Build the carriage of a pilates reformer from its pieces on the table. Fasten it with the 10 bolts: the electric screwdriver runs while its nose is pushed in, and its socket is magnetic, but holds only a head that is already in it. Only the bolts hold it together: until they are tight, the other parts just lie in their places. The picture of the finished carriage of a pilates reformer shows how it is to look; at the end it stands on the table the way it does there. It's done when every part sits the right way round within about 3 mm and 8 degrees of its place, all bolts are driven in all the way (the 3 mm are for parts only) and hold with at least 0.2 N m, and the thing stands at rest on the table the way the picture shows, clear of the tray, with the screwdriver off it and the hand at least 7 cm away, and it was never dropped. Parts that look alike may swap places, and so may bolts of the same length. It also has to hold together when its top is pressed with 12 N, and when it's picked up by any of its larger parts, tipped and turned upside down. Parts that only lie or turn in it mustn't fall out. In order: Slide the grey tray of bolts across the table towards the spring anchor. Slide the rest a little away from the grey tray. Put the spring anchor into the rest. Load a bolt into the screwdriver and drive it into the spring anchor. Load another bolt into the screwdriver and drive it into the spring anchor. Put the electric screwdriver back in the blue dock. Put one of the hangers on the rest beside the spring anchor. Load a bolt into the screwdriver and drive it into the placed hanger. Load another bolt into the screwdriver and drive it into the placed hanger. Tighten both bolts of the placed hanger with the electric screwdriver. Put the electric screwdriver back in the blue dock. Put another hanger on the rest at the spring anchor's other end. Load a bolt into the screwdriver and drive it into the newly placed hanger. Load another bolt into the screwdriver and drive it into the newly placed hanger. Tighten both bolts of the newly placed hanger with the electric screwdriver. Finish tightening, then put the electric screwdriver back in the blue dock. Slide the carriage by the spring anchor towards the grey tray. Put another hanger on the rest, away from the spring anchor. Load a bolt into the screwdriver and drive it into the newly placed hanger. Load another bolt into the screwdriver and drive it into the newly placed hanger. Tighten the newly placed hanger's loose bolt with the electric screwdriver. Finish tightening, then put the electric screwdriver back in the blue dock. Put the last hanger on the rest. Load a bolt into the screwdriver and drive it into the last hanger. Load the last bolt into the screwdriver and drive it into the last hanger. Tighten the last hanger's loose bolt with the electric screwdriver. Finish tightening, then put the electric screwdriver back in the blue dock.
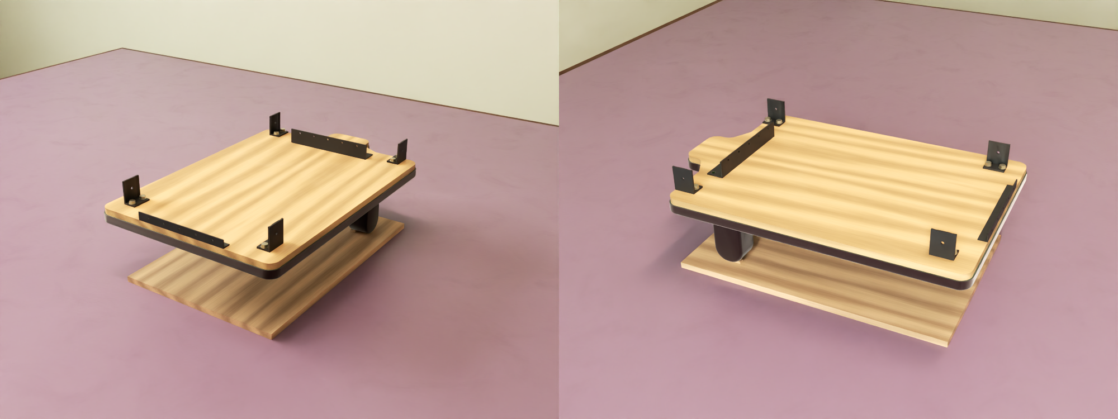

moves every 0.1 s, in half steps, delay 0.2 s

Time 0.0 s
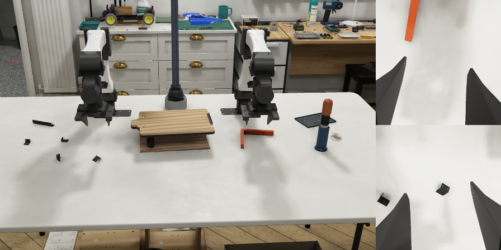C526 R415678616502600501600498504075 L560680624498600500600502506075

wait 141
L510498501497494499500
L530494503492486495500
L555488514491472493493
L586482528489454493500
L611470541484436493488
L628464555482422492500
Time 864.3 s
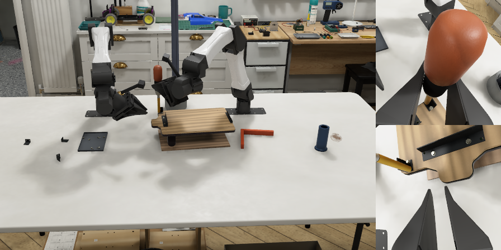C526 R457673640565570530514528405017 L464650660423538551554497584029

hold
hold
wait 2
L504448511493502516500
hold
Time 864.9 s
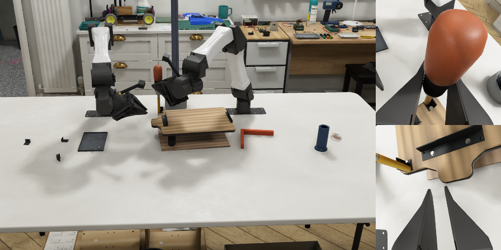C526 R457673640565570530514528405017 L464650660423538551554497584029

hold
hold
hold
hold
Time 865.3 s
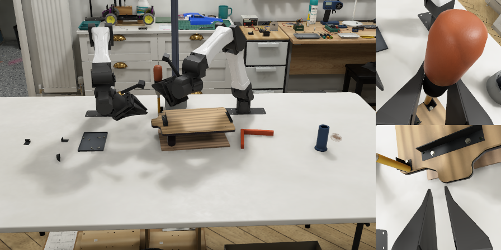C526 R457673640565570530514528405017 L464650660423538551554497584029

L504450511
L501486506496502505500
L499538498500500488500
L497570495501500478500
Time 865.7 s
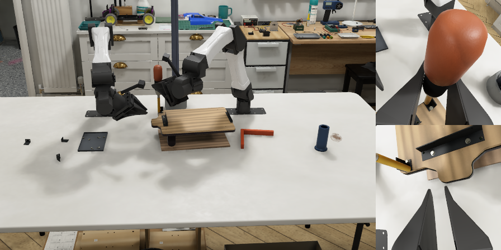C526 R457673640565570530514528405017 L464650660423538551554497584029

L499588494502500471500
L500594493502498468500
L500588493
L504532500497500488500
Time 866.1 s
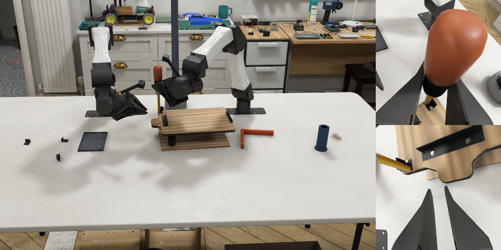C526 R457673640565570530514528405017 L464651660423538551554496584029

L508462509494502510500
L510436513492502518500
L508436514
L506440515491502517500
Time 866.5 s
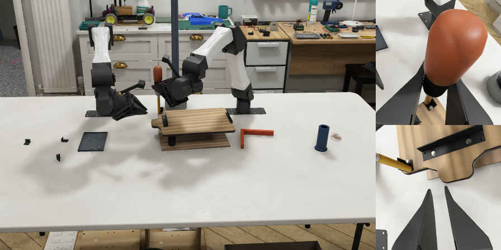C526 R457673640565570530514528405017 L464651660423538551554496584029

hold
hold
hold
hold
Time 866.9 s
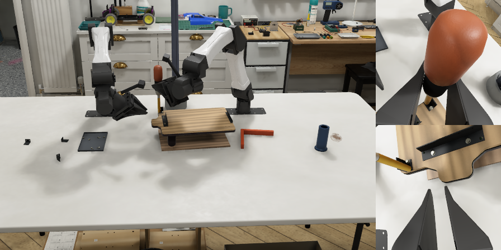C526 R457673640565570530514528405017 L464650660423537551554496584029

hold
hold
hold
hold
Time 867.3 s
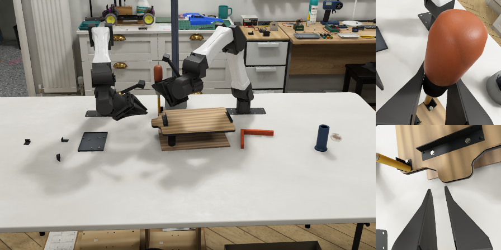C526 R457673640565570530514528405017 L464650660423537551554497584029

hold
hold
hold
hold
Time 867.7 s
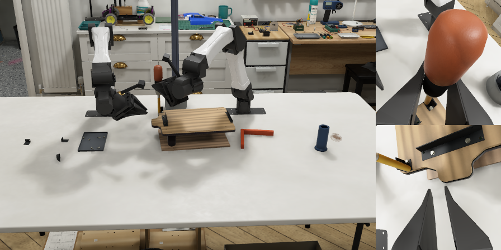C526 R457673640565570530514528405017 L464650660423537551554497584029

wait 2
L505470509493502509500
L503524501498502492500
L501564495499500479500
L501588495502500471500
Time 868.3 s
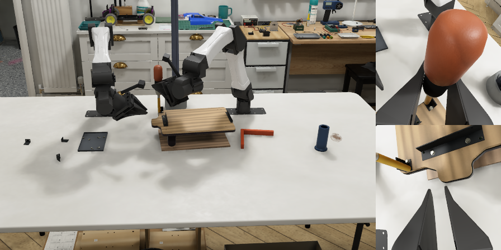C526 R457673640565570530514528405017 L464650660423537551554497584029

L502598492501500467500
L503596493
L503554498498500480500
L502480508495500503500
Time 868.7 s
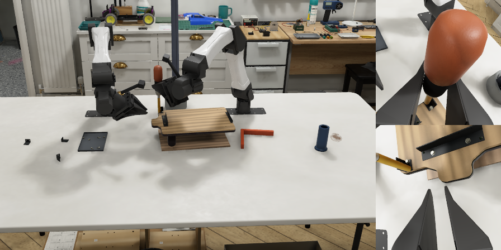C526 R457673640565570530514528405017 L464652660423538552554495584029

L504436514491502517500
L503430517492502518500
L503438517491502517500
hold
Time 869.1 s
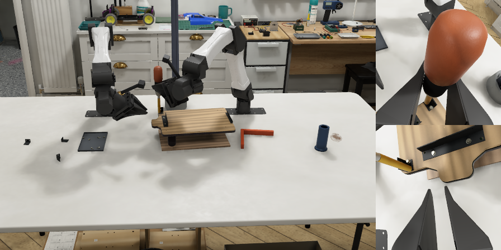C526 R457673640565570530514528405017 L464651660423537551554496584029

hold
hold
hold
hold
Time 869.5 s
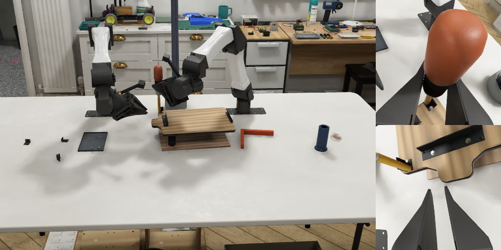C526 R457673640565570530514528405017 L464650660423538551554497584029

hold
hold
hold
hold
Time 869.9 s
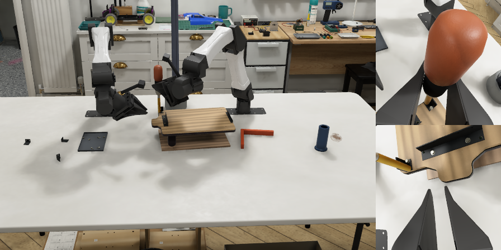C526 R457673640565570530514528405017 L464650660423538551554497584029

hold
hold
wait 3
L502464511494502510500
L499514503499500494500
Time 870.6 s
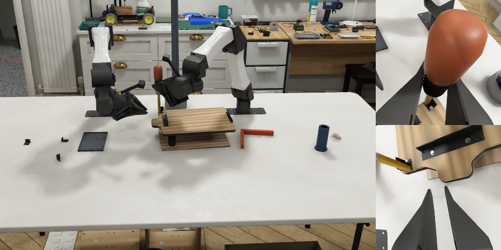C526 R457673640565570530514528405017 L464650660423538551554497584029

L498558497500500481500
L499584494502500471500
L500598493501498467500
L499596491501498467500
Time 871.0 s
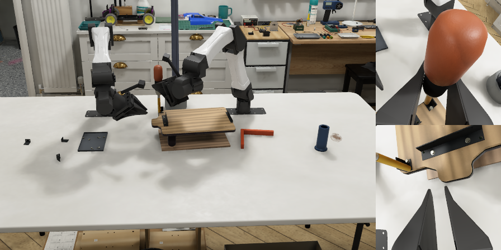C526 R457673640565570530514528405017 L464651660423538551554496584029

L501562495498500478500
L500488500496500500500
L501440506494502517500
L501432509492502518500
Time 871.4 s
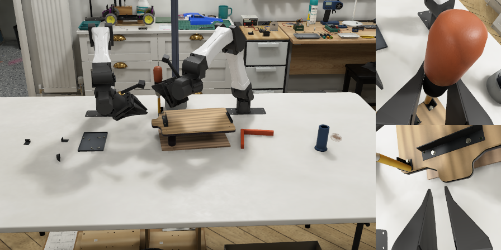C526 R457673640565570530514528405017 L464652660423539551554496584029

L502436511492502518500
hold
hold
L502442511
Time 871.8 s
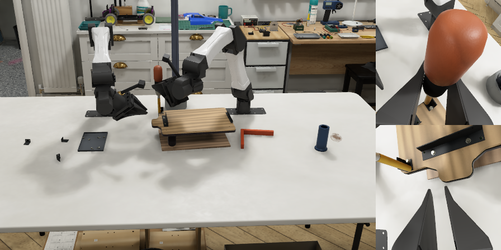C526 R457673640565570530514528405017 L464650660423538551554496584029

hold
hold
hold
hold
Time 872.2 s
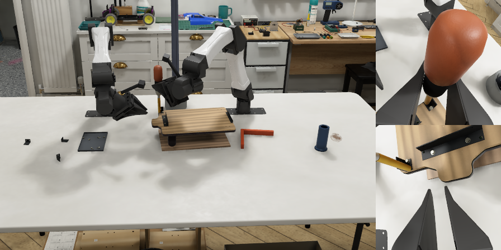C526 R457673640565570530514528405017 L464650660423538551554496584029

hold
hold
hold
hold
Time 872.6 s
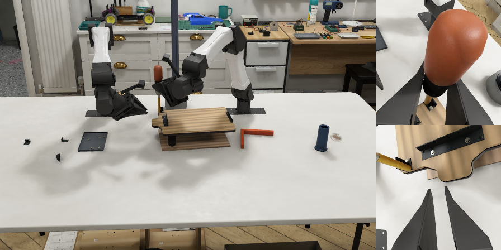C526 R457673640565570530514528405017 L464650660423538551554496584029

hold
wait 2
L501446509
L500486504495502503500
L498536497500500488500
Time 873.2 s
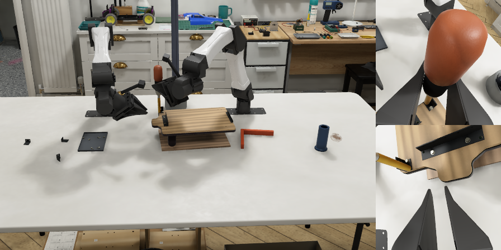C526 R457673640565570530514528405017 L464650660423538551554496584029

L499570494500500477500
L500594493499500468500
L500600493500498465500
L501592495499498468500
